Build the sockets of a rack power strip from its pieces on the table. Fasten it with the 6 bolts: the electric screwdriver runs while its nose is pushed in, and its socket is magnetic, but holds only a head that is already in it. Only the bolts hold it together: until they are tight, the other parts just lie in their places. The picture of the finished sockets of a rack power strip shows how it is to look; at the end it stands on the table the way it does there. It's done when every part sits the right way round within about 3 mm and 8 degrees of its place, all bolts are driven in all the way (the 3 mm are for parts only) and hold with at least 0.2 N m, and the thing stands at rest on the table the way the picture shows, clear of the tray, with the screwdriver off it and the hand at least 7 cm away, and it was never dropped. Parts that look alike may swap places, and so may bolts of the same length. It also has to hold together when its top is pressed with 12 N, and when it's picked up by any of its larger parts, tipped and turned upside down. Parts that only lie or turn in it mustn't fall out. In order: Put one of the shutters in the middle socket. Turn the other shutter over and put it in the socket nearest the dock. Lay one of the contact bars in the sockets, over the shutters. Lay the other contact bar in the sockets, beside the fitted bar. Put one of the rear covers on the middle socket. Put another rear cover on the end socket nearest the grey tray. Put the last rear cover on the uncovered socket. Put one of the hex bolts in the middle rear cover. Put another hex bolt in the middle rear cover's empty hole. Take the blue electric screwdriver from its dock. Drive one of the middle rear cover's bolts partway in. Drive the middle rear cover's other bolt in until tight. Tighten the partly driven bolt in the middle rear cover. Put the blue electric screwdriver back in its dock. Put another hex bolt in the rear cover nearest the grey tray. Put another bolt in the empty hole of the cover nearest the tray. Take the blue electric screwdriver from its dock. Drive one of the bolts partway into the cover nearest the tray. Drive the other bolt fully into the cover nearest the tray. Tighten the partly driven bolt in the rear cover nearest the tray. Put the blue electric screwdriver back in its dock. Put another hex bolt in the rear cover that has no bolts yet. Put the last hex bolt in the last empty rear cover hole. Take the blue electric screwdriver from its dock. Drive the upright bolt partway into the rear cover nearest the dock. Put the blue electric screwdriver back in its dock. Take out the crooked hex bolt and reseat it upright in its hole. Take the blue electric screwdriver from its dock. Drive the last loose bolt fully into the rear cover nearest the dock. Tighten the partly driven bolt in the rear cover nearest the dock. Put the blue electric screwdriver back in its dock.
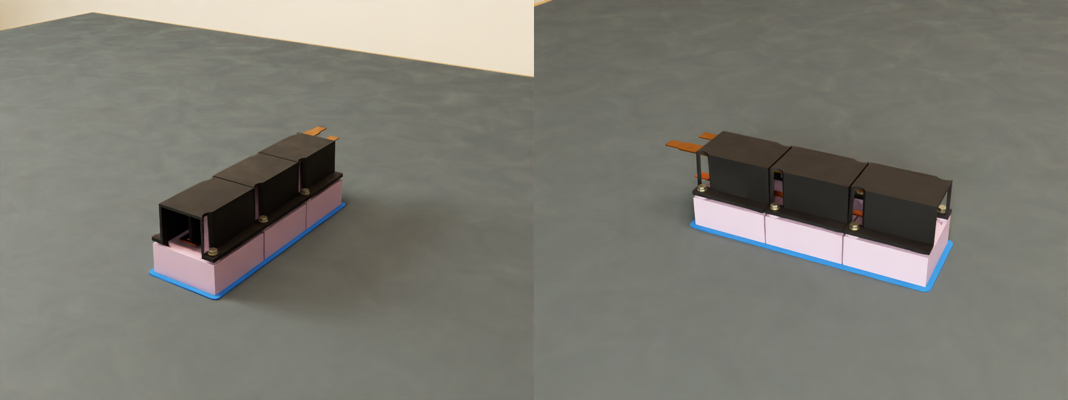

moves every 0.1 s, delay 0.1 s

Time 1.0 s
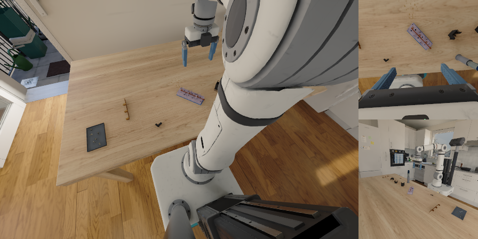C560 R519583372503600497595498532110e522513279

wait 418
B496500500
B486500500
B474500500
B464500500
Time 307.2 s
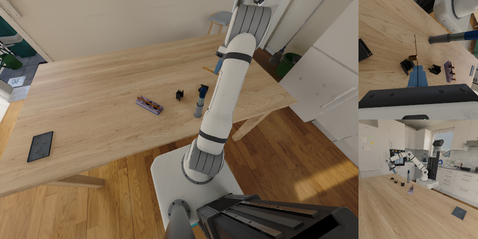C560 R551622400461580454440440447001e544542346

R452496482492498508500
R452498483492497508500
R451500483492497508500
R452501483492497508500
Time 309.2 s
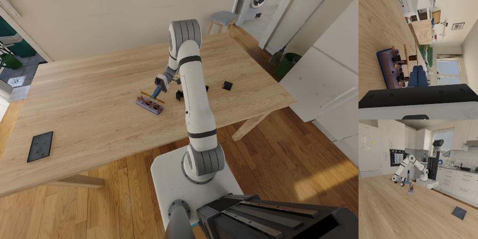C560 R463639367448521417486402484001e504555358

R500502500
hold
hold
hold
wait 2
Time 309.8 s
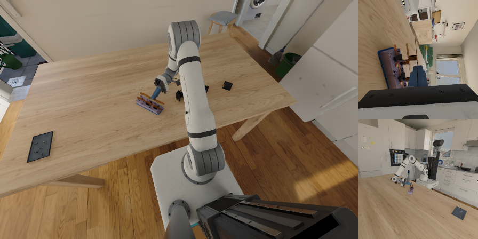C560 R462640367448521418487402483001e503556359

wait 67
R500501500
R500502500
R500504500
R500506500
R500508501
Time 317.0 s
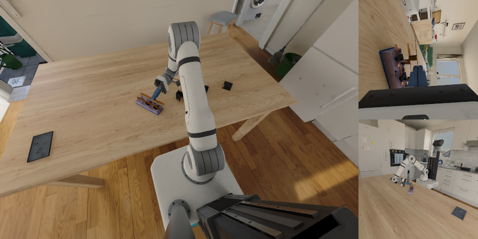C560 R462641367448521418487402483001e503556359

R500509501
R500509500
R500508500
R500505500
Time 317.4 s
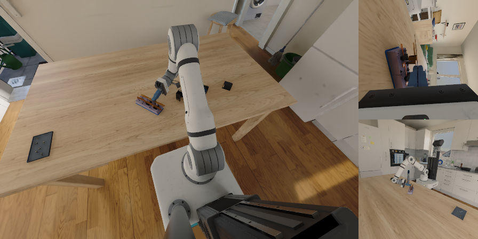C560 R462645368448521417487402483001e503559361

R500503500
hold
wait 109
R500501500500501500500
R499502500
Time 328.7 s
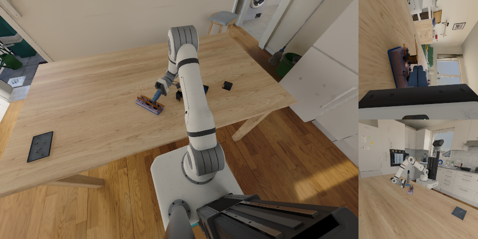C560 R462646368448521418487402483001e503560361

R499502500500501500500
hold
hold
hold
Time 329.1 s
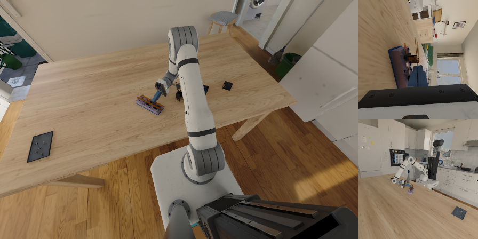C560 R462647368446521418487402483001e503560362

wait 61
R499500500
hold
R499500500
hold
hold
hold
hold
hold
hold
hold
hold
hold
hold
hold
hold
hold
hold
hold
hold
hold
hold
hold
hold
hold
hold
hold
hold
hold
hold
hold
hold
hold
hold
hold
hold
hold
hold
hold
hold
hold
hold
hold
hold
hold
hold
hold
hold
hold
hold
hold
hold
hold
hold
hold
hold
hold
hold
hold
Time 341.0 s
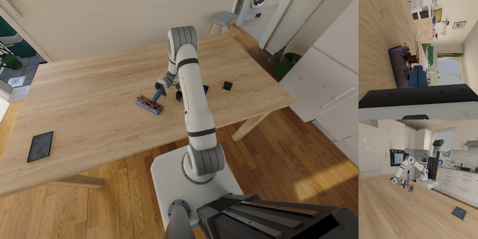C560 R461647368446521418487402483001e503560362

hold
hold
hold
hold
hold
hold
hold
hold
hold
hold
hold
hold
hold
hold
hold
hold
hold
hold
hold
hold
hold
hold
hold
hold
hold
hold
hold
hold
hold
hold
hold
hold
hold
hold
hold
hold
hold
hold
hold
hold
hold
hold
hold
hold
hold
hold
hold
hold
hold
hold
hold
hold
hold
hold
hold
hold
hold
hold
hold
hold
hold
hold
hold
hold
hold
hold
hold
hold
hold
hold
hold
hold
hold
hold
hold
hold
hold
hold
hold
hold
hold
hold
hold
hold
hold
hold
hold
hold
hold
hold
R500500500
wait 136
R500500500500500500509
hold
hold
hold
hold
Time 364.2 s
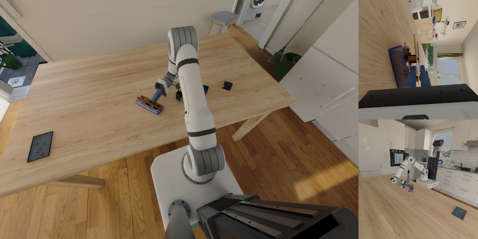C560 R461647368446521418487402483009e503561362

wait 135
R500500501
R501500502
R502499503
R504499505
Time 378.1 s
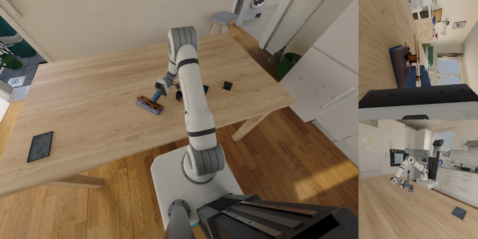C560 R462647368446521418487402483009e503561362

R505498508
R506497511
R507494512
R508489513
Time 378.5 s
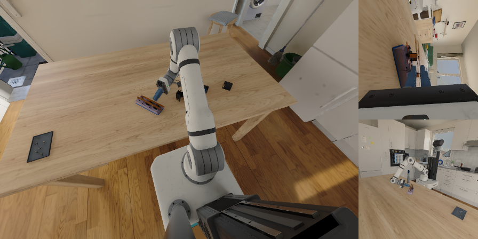C560 R464646372447521418487402483009e504562363

R508483512
R508476510
R511474509502499498540
R518477509504498496540
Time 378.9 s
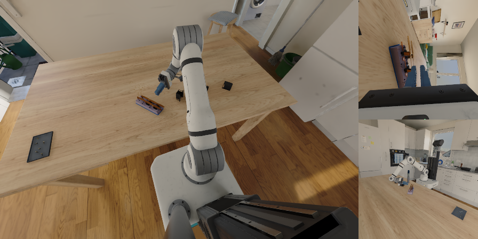C560 R467638377447522418486402483009e507560362

R527483510506498494540
R537490511509497491540
R546495513511496489533
R551499514512496488500
